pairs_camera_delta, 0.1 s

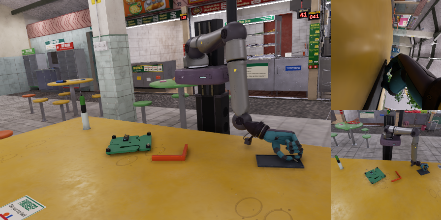R 462 179 918, 22 72 -66, 97 -20 11, 1, tips 17 34 106, 19 56 108, 6 44 70, -10 40 63, -21 39 57. Base. Camera 421, -8 -97 -22

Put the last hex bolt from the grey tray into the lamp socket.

position x=+0 y=-3 z=-1 grip=-1 thumb thumb_x=+0 thumb_y=+1 thumb_z=-1 index index_x=+0 index_y=-1 index_z=-1 middle middle_x=+0 middle_y=+0 middle_z=+0 ring ring_x=+0 ring_y=+0 ring_z=+0 little little_x=+0 little_y=+0 little_z=+0 | base forward=+0 left=+0 turn_left=+0.0
